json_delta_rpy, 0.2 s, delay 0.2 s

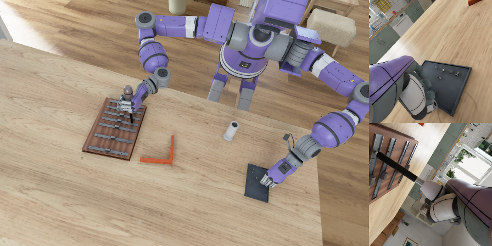R 543 -487 164, 36 -93 -9, 93 36 -7, 0, tips 36 64 102, 20 37 69, 5 36 69, -10 32 63. L 589 187 9, 4 -3 -100, -81 59 -5, 1, tips 18 -35 106, 18 -59 108, 6 -44 74, -10 -40 66. Base. Camera 1077 -156 902, -59 -5 -81, -26 96 13

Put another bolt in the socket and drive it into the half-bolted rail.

{"left": {"position": {"x": -1.2, "y": -0.8, "z": -1.5}}}
